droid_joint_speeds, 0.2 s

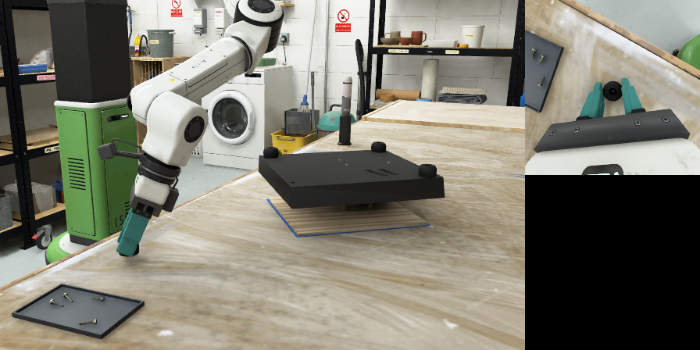R joints 33 54 97 63 102 50 46, 510 -561 32, -32 -27 -91, -64 77 -1, 33. Torso joints 568. Base. Camera 1106 -1212 375, -45 86 -26, 89 46 0

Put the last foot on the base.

[-0.46, 0.19, 0.11, 0.56, -0.15, 0.38, 0.35, 0.70, 0.000, 0.000, 0.000, 0.00]
